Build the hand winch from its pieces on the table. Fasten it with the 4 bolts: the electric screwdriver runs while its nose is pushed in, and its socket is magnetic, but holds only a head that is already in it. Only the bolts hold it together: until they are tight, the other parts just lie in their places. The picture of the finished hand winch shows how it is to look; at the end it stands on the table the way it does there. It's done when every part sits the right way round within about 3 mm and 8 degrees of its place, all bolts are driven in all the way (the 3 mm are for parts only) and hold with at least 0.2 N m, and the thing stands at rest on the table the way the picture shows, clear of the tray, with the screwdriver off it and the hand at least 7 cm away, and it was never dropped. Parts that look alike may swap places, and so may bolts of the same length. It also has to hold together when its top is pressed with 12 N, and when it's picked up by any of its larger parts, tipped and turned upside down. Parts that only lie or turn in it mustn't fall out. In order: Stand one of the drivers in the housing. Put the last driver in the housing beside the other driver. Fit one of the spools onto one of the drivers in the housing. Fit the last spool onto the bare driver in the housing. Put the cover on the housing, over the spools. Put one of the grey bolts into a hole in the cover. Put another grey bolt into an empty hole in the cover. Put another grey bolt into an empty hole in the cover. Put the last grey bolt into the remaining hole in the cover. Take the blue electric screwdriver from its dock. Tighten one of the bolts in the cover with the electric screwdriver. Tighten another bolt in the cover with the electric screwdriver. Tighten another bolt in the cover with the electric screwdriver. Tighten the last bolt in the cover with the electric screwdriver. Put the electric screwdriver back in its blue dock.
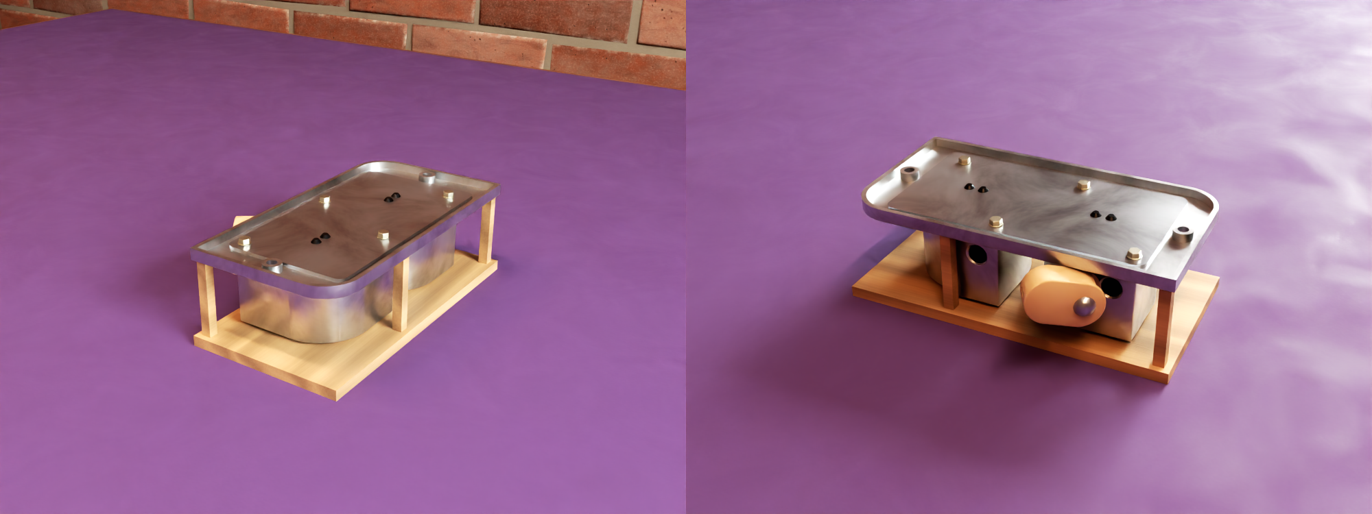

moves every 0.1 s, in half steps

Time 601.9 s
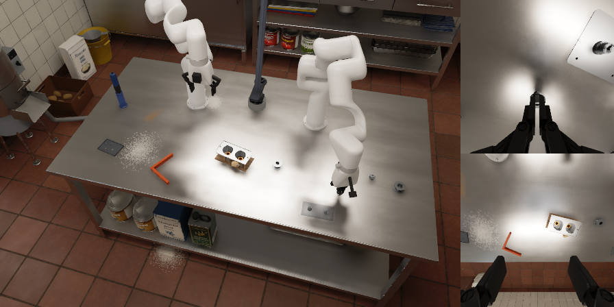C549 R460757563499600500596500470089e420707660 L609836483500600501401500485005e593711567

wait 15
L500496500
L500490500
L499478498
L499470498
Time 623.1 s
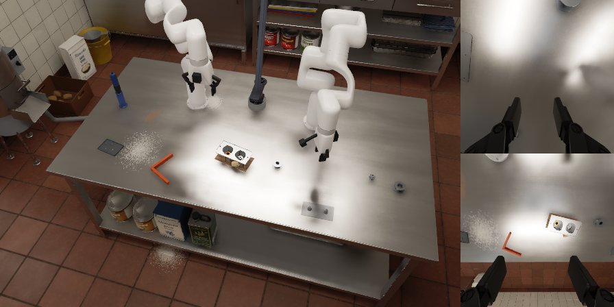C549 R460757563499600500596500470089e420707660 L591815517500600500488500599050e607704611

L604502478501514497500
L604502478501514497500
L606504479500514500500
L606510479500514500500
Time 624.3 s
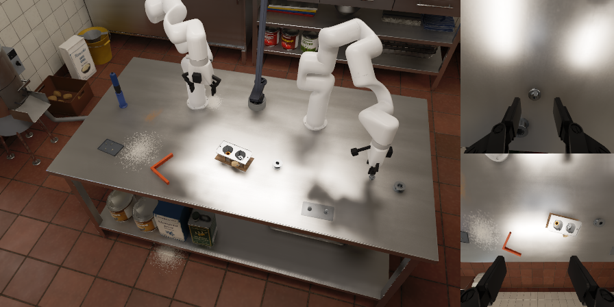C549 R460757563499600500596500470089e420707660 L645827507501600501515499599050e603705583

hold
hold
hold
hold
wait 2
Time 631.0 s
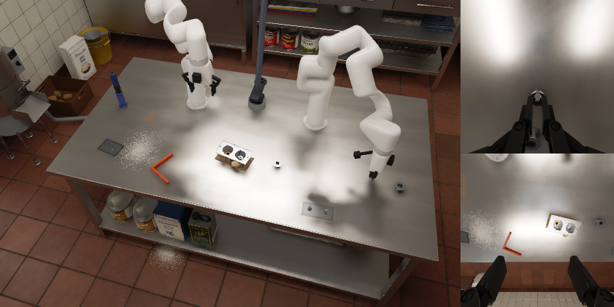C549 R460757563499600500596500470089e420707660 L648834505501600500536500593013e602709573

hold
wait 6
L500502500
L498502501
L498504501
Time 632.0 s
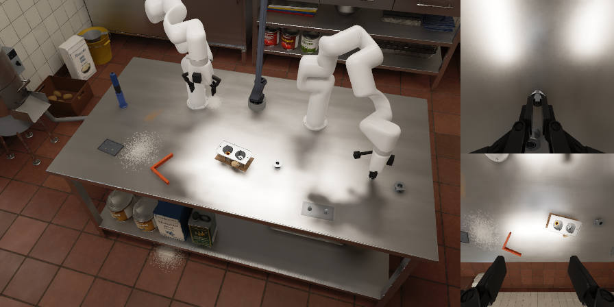C549 R460757563499600500596500470089e420707660 L648835505501600500536500593013e602708573

L500504500
L500506500
L500504500
L500506500
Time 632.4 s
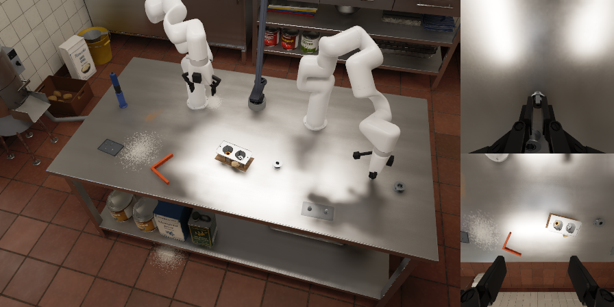C549 R460757563499600500596500470089e420707660 L648836505501600500536500593013e602709572

L501506502
L500500500
hold
L500500500
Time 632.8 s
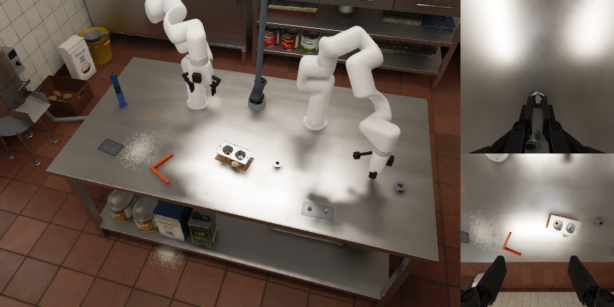C549 R460757563499600500596500470089e420707660 L648836505501600500536500593013e602709572

hold
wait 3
L500500500500500500487
hold
L500502500
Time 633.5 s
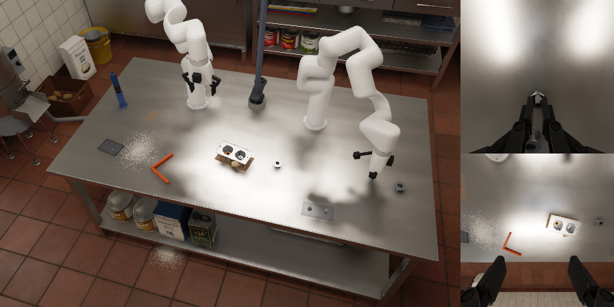C549 R460757563499600500596500470089e420707660 L648836505501600500536500593012e602709572

hold
hold
hold
hold
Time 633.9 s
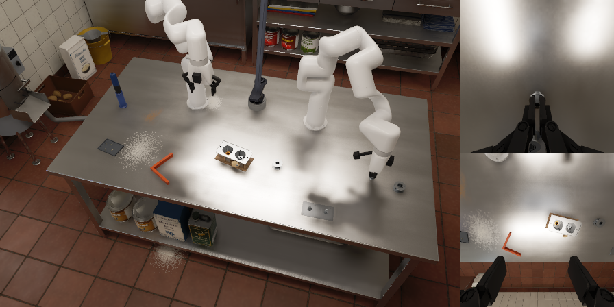C549 R460757563499600500596500470089e420707660 L648836505501600500536500593006e602709572

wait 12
L500498500
L500490500
L500478500
L498470501
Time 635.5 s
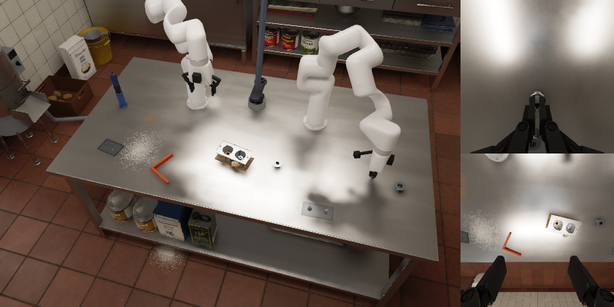C549 R460757563499600500596500470089e420707660 L648833505501600500536500593006e602708574

L492464502500498500500
L482462505500494500500
L466460508500492500500
L448460513500488500500
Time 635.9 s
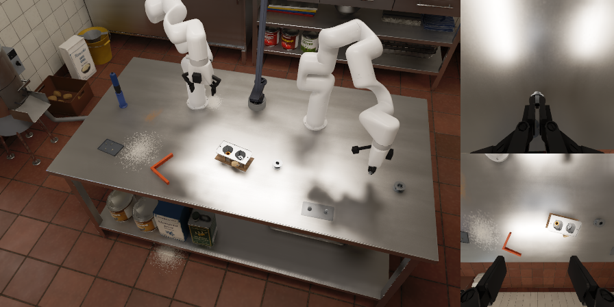C549 R460757563499600500596500470089e420707660 L644825506501600499533500595006e603705584

L432462517501484502500
L415466519503480501500
L404472522502476499500
L397476523500476500500
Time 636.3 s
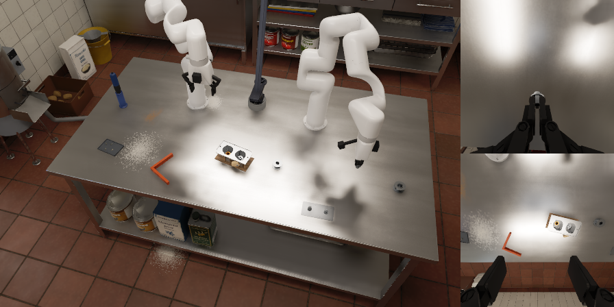C549 R460757563499600500596500470089e420707660 L626818510502600500518500598006e606704599

L397480526501474502500
L397482523501474502500
L402484523501476502500
L404482522501476502500
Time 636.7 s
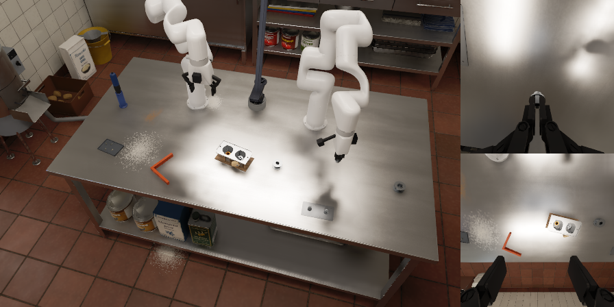C549 R460757563499600500596500470089e420707660 L605814515501600500499500600006e607704610

L402482523501476502500
L404486522500476500500
L398490525500476500500
L398492525501476502500
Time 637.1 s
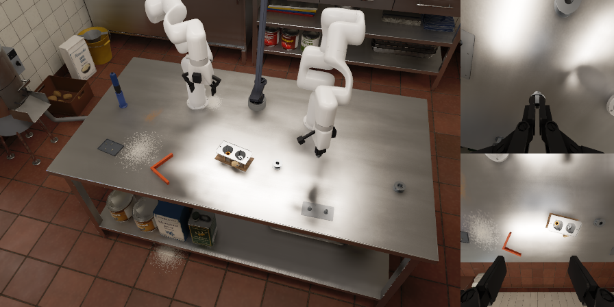C549 R460757563499600500596500470089e420707660 L583811520502600500481501598006e607705615

L398494525501476502500
L401492522501476502500
L396494522501474502500
L398494521500474500500
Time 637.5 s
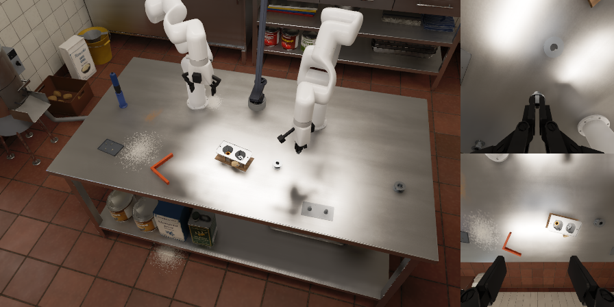C549 R460757563499600500596501470089e420707660 L561809525501600500463500593006e605705613

L396496524500476500500
L399496522501476502500
L400498524501476502500
L398496525498476501500
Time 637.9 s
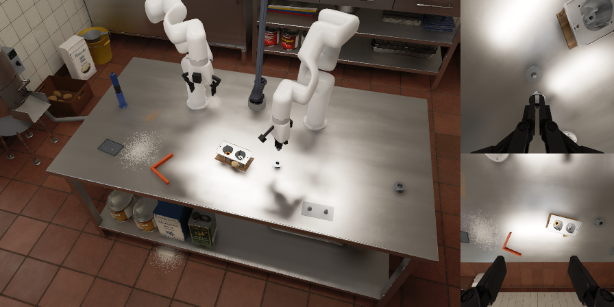C549 R460757563499600500596501470089e420707660 L540809530501600501446500584006e600704607

L394496525498476501500
L394500525500476500500
L397504523501476502500
L397506523499476503500
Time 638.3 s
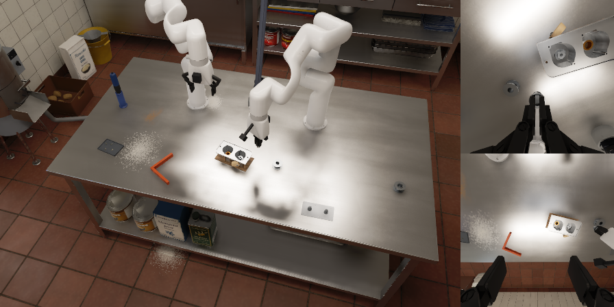C549 R460757563499600500596500470089e420707660 L517809535501600501432500573006e592704598

L396510524498474501500
L401514526500476500500
L406518523500478500500
L416522521498480501500
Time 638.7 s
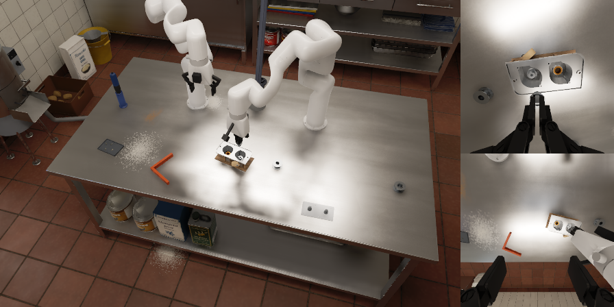C549 R460757563499600500596500470089e420707660 L495812540501600501420500559006e581707586

L435528518499482503500
L450528512499488503500
L465528507500492500500
L481526503500496500500
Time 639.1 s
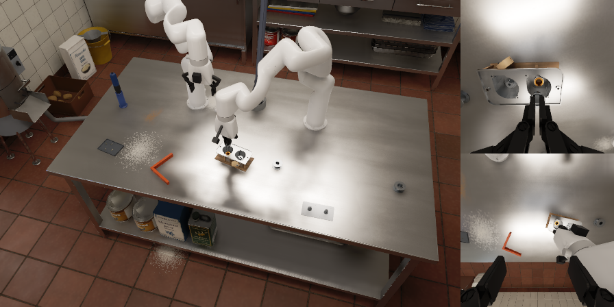C549 R460757563499600500596500470089e420707660 L484818544501600501414501551006e573711579

L494520501
hold
hold
hold
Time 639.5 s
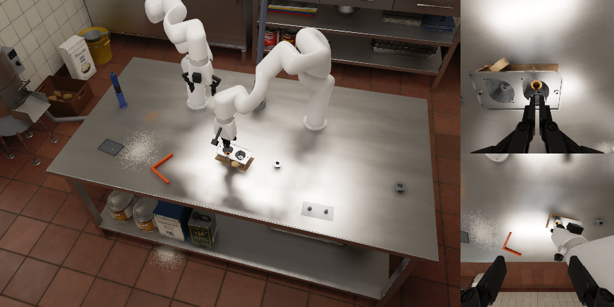C549 R460757563499600500596500470089e420707660 L483820544501600501414500551006e572712578

hold
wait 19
L500502500501498502500
L502508499502498504500
L505514497503498505500
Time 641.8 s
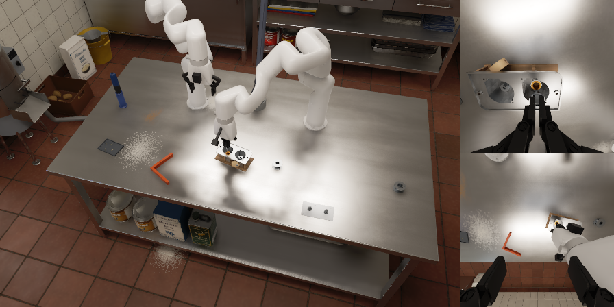C549 R460757563499600500596500470089e420707660 L483821544499600501413499550006e572712578

L505518497505498509500
L504522498505500511500
L502524499505500511500
L504524500505500511500
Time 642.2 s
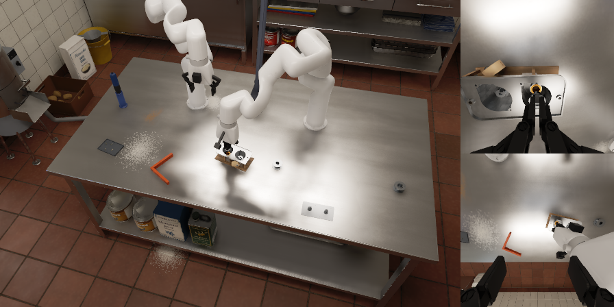C549 R460757563499600500596500470089e420707660 L484826543493600505413491549006e573712577

L504520500505500509500
L500516500504500507500
L498512501
L500508500
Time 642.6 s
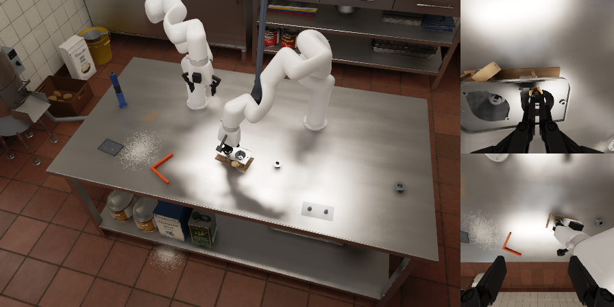C549 R460757563499600500596500470089e420707660 L484829543488599508414486549006e573712575

hold
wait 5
L500500500
L500502500
L502504499
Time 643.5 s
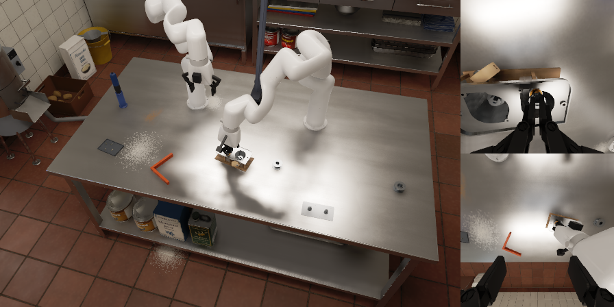C549 R460757563499600500596500470089e420707660 L484830543488599507414486549006e573712575

L503504501
L502504499
hold
L502504499
hold
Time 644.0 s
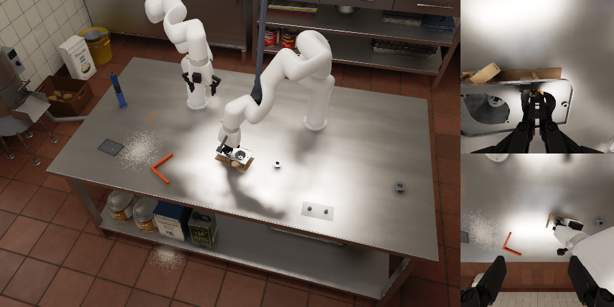C549 R460757563499600500596500470089e420707660 L484830543488599507414486549006e573713575

L504504498
hold
L502500499499500494500
L500502500495500491500
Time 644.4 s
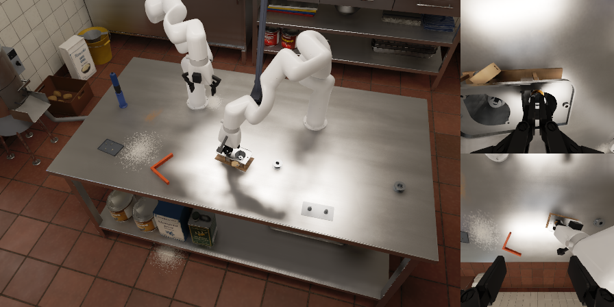C549 R460757563499600500596500470089e420707660 L484831543489599507414487549006e572713575

L498502501495500489500
L499504503495500489500
L499504503495500489500
L499504503495500491500
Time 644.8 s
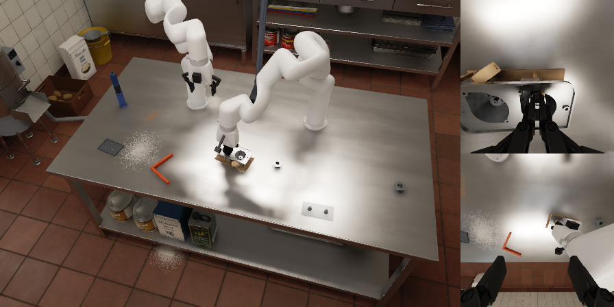C549 R460757563499600500596500470089e420707660 L484831543496600503413495549006e570714575

L498504501496500493500
L498504501497500495500
L498504501
L498504501
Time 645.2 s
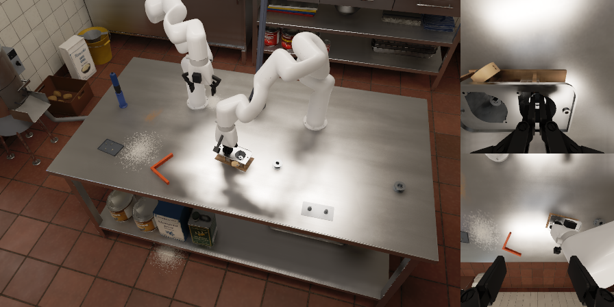C549 R460757563499600500596500470089e420707660 L483832543500600501413500549006e568715575

L498504501
hold
L498502501
L498504501
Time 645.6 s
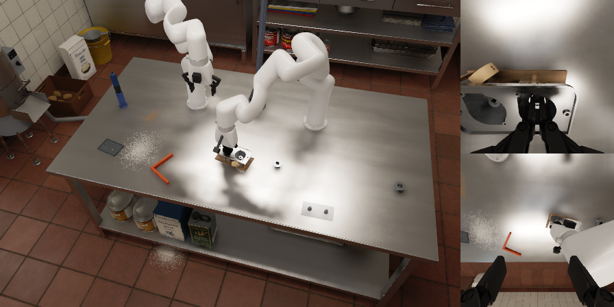C549 R460757563499600500596500470089e420707660 L483833543500600501413500549006e567715575

L500504500
L500502500
L500504500
hold
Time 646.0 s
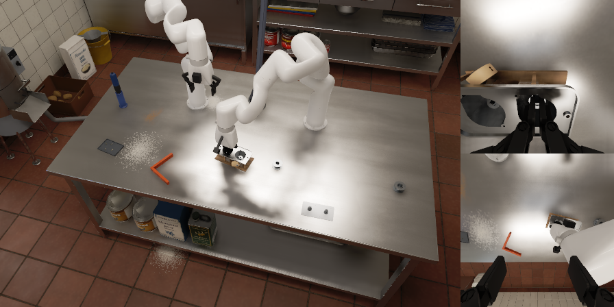C549 R460757563499600500596500470089e420707660 L483834543500600501413500549006e567715574

L500506500
hold
L501504502
hold
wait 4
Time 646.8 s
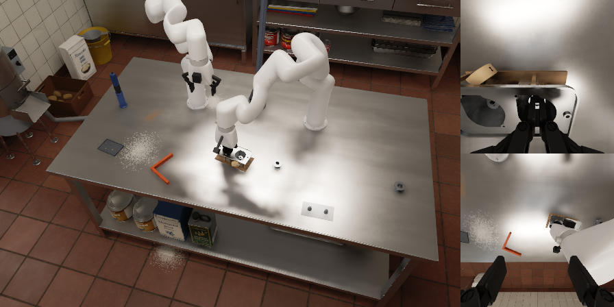C549 R460757563499600500596500470089e420707660 L483834543500600501413500549006e567715574

Le492500511
hold
hold
hold
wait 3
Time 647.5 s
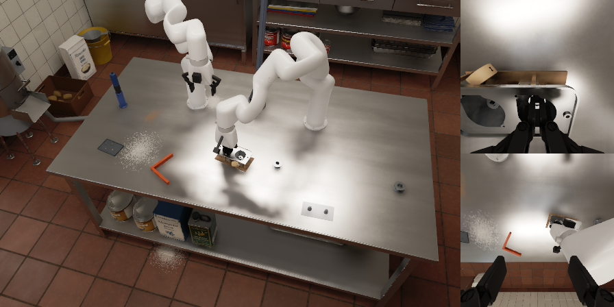C549 R460757563499600500596500470089e420707660 L483834543500600501413500549006e566715576

hold
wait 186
L501504502500500500514
L501504502500500500505
hold
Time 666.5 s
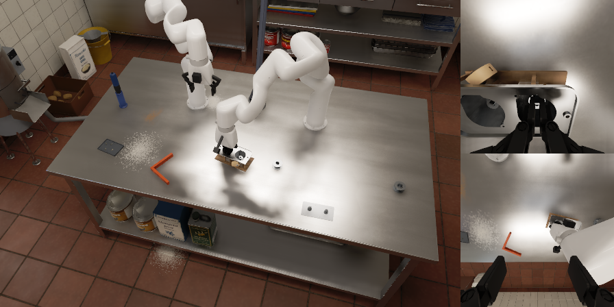C549 R460757563499600500596500470089e420707660 L483834544500600501413499549009e566715576

hold
hold
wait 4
L501502502
L501498502
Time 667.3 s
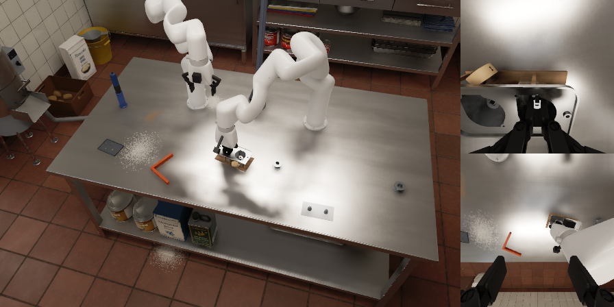C549 R460757563499600500596500470089e420707660 L483834544500600501413500549011e567715576

L501490502
L500482500
L502474499
L505470497
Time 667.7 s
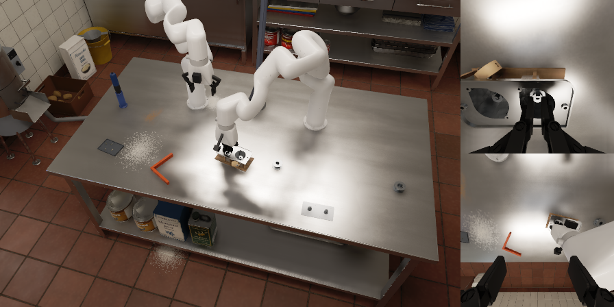C549 R460757563499600500596500470089e420707660 L484829544500600501413499549011e568714577

L515464494500496500500
L531462491502494499500
L547460483500490500500
R502500499500500500473 L564462476500488500500
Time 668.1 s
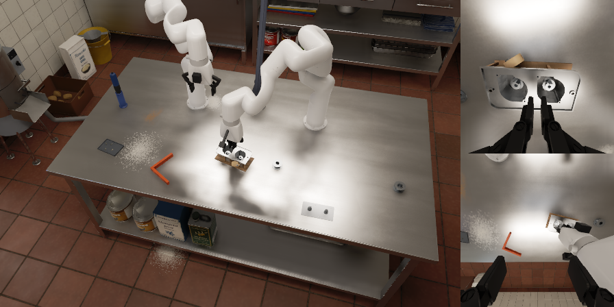C549 R460757563499600500596500470089e420707660 L492821541500600501410499544011e575710581

R512506494500510500500 L584466471500486500500
R528514485500522500500 L595468470502484499500
R544524475500534500500 L599474469502484499500
R552530469500542500500 L600476467500484500500
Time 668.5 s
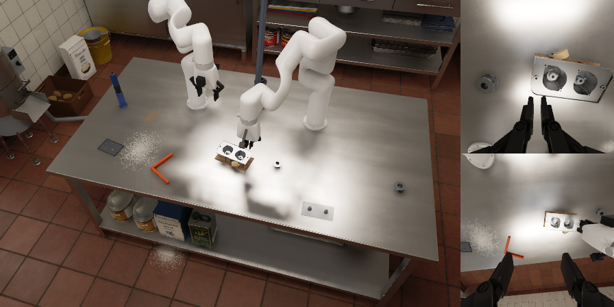C549 R467760559500600500588500453067e424706657 L512815534499600501406499534011e587705590

R565540464500550500500 L603482468499484498500
R573548463498558501500 L601486469501484497540
R577554461498562501500 L601490469502482499540
R578558460499560498500 L601490469500482500540
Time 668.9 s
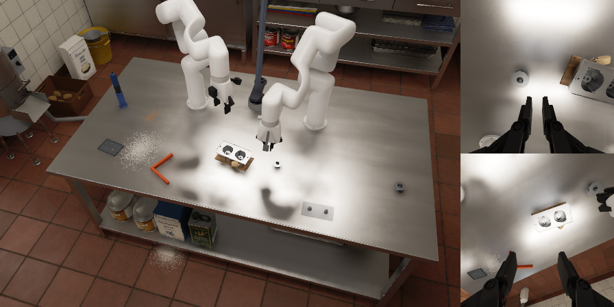C549 R483771551499600501560501420062e434703647 L534812527499600501402499521020e596703599

R578560460499562498500 L603492469500484500540
R574562460497562499500 L604492467501484497537
R576560459497562499500 L606492466501484497500
R574560460499562498500 L604492467500484500500
